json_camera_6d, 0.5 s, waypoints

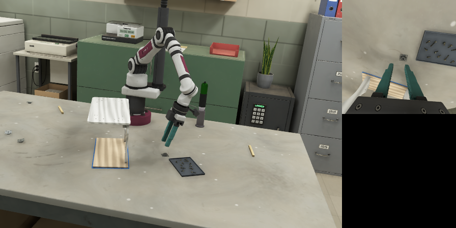R -21 113 1563, -38 88 30, 34 43 -83, 32. Camera 669, 9 -94 -32
{"arm": {"position": [-0.021, 0.113, 1.563], "rotation": [0.861, 0.213, 0.462, 0.341, 0.433, -0.835], "gripper": 0.032}}

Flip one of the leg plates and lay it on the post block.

{"arm": {"position": [-0.023, 0.129, 1.562], "rotation": [0.936, -0.016, 0.353, 0.337, 0.338, -0.879], "gripper": 0.032}}
